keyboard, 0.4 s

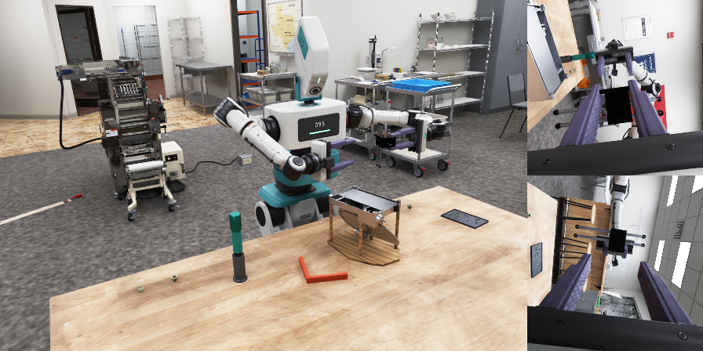R 281 424 1375, 80 1 60, 1 -100 1, 67. L 455 421 1467, -85 0 -52, 0 -100 1, 37. Base. Camera 768, -2 34 94, 100 5 0

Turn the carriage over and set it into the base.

R> a3 f2 s8 x7 L> a59 f3 s38 x10
